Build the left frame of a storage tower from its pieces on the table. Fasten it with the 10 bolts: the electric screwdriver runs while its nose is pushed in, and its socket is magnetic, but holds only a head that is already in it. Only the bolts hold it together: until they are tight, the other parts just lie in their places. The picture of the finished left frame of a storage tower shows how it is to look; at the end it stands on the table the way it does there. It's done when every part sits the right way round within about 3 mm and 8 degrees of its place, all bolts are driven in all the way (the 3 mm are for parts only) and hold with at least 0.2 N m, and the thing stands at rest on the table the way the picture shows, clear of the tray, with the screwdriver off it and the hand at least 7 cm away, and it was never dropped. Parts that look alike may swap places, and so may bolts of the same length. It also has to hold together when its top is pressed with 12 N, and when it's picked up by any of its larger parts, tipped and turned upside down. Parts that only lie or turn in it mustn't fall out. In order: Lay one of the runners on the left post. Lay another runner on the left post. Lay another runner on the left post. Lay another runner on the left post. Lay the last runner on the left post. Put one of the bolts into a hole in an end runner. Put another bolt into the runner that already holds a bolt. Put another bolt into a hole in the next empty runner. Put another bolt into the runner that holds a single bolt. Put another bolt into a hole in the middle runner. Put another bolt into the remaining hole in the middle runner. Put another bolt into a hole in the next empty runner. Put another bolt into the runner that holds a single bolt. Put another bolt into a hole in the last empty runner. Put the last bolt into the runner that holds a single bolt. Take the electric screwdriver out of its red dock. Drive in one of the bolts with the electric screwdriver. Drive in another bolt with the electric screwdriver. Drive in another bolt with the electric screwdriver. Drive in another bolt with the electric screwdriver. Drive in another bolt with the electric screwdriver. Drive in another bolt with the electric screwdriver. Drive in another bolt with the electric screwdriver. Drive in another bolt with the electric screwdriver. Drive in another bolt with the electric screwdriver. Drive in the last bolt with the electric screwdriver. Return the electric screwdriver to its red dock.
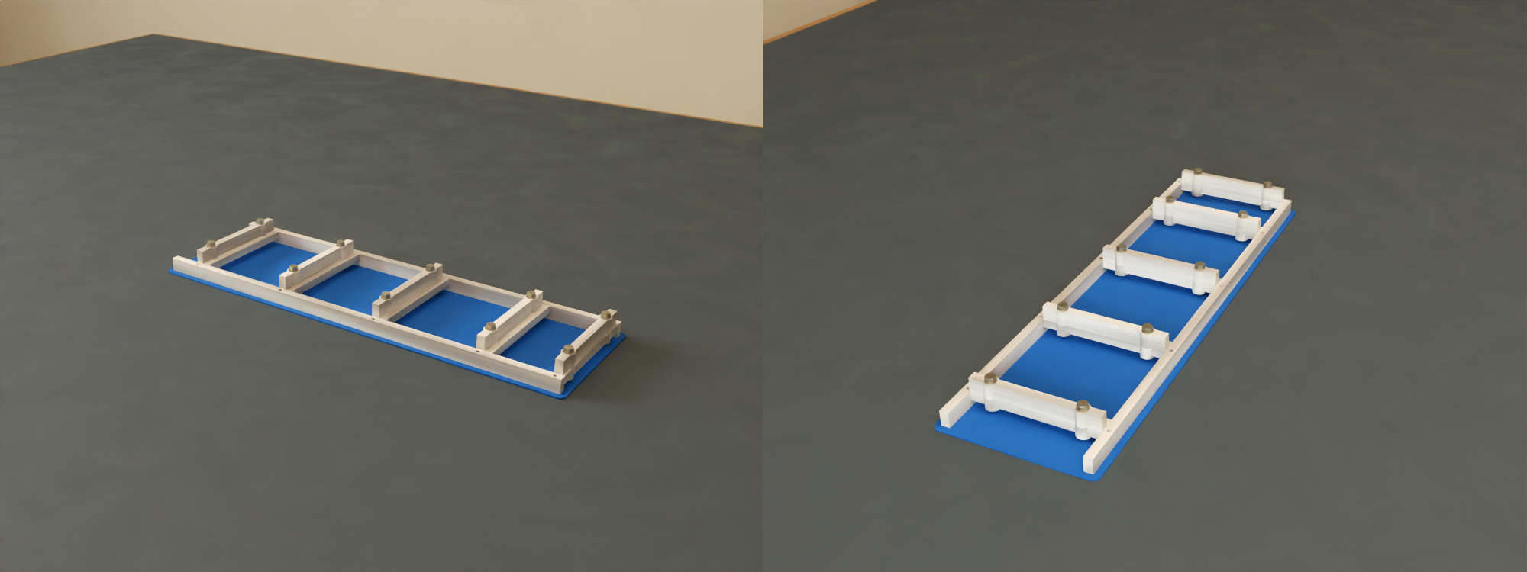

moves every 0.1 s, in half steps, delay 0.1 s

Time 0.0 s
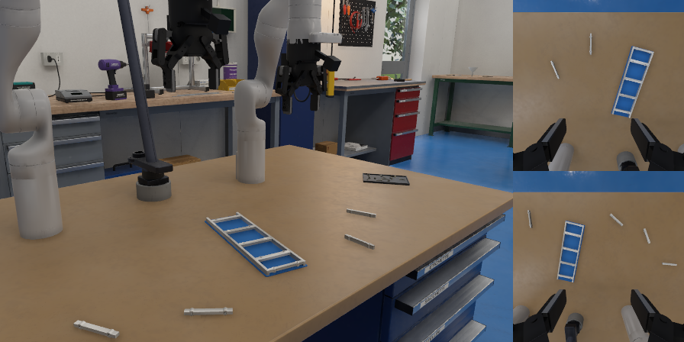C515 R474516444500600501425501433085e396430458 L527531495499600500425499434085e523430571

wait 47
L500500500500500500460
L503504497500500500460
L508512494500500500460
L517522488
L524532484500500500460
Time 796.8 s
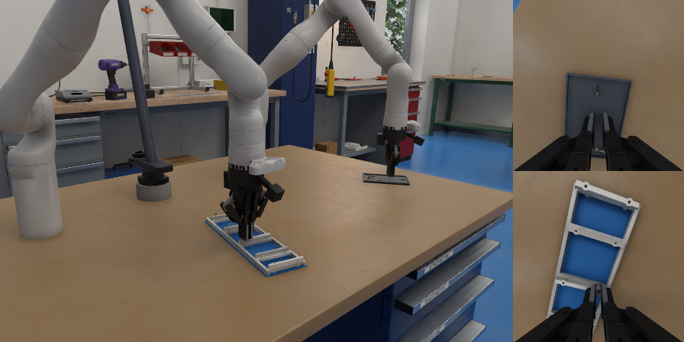C515 R497593462500600501426501433006e443456451 L615593596499600500489500401010e568455619

R496504499500562500500
R496504499500562500500
R496504499500562500500
R496504499501562501500e507496531
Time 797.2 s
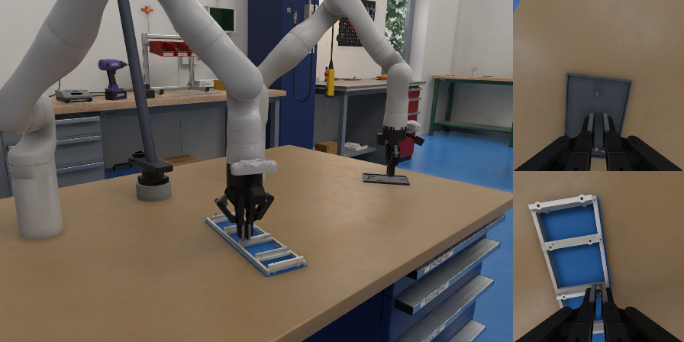C515 R496593462501600501404501473006e443454456 L615593596499600500489499401010e568455619

R496504499500562500500
R494504500499562501500
R496504502499562501500
R497504500500562500500
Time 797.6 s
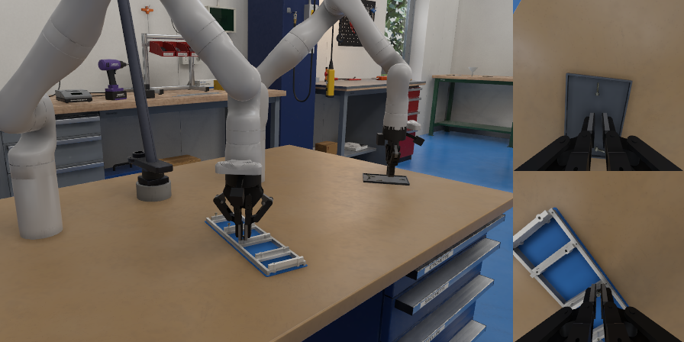C515 R495593462501600501402501518006e444453463 L615593596499600500489499401010e568455619

R497504500500562500500
R496502502500562500500
R496502502500562500500
R496502502500562500500
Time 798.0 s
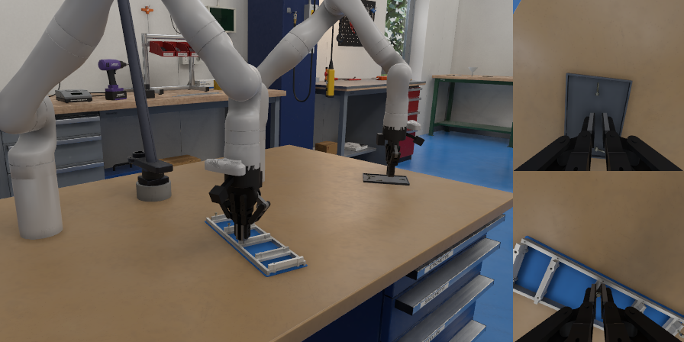C515 R494593462501600500420501559006e444452468 L615593596499600500489500401010e568455619

R497502503500560500500
R497502503500560500500
R499502504500560500500
R499502504500562500500
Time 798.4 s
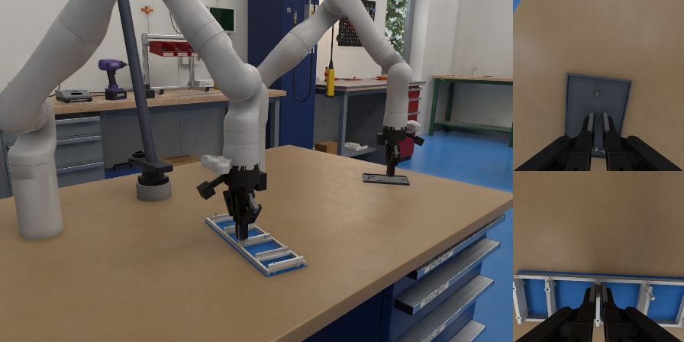C515 R493593463501600500454501589006e445452474 L615593596499600500489500401010e568455619

R499502504500562500500
R500502503500560500500
R500502503500560500500e507504534
R500502503500560500500
